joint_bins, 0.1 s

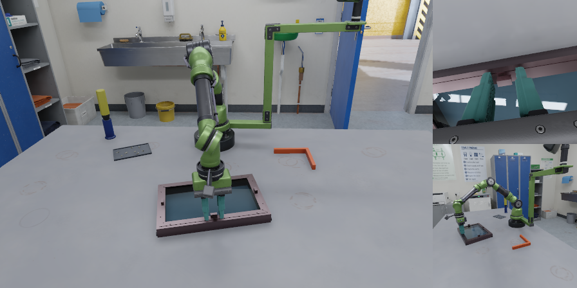R joints -1 45 11 80 -27 65 160, 505 71 46, 0 0 -100, 28 -96 0, 30. Camera 1145 189 581, -88 -14 -45, -14 99 -4

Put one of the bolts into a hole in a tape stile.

128 127 128 128 128 129 127 80
